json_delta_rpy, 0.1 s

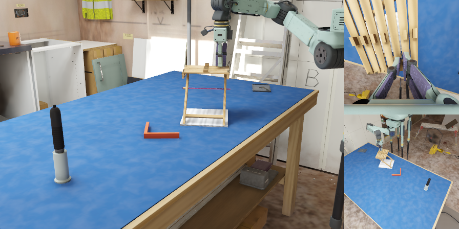R 643 138 227, 0 0 -100, 35 -94 0, 6. Base. Camera -122 1554 529, 56 -77 -32, -81 -58 -1

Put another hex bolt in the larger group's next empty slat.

{"arm": {"position": {"x": 0.3, "y": 0.1, "z": -0.1}, "grip": 0.10}}
